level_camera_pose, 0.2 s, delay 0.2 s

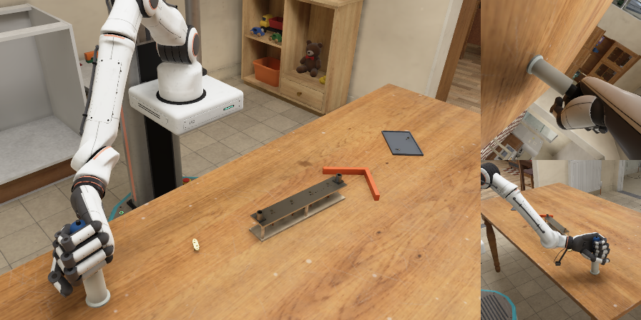R -336 597 507, -54 14 -83, 84 15 -52, 0, tips 49 92 145, 29 60 90, 8 56 92, -14 51 85, -31 49 81. Base. Camera 717, 1 55 84, 100 -1 0
R416649377446514417584515448000t500500500i500500500m500500500r500500500l500500500 B500500500

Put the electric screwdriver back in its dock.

R416649377446514417584515448010t487430534i502531584m499532571r498512559l501499532
